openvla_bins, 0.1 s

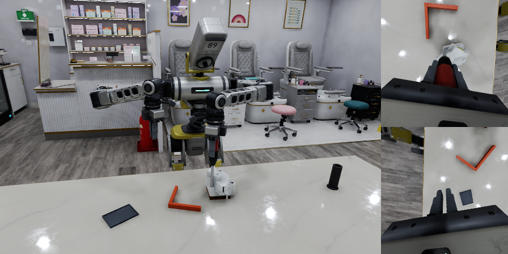R -156 35 1048, -2 94 34, 57 29 -77, 9. L 91 99 972, -1 94 33, 32 -31 89, 33. Base. Camera 645, 1 -94 -34

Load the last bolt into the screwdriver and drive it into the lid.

128 128 128 128 128 128 22 128 129 128 128 128 128 54 128 128 128
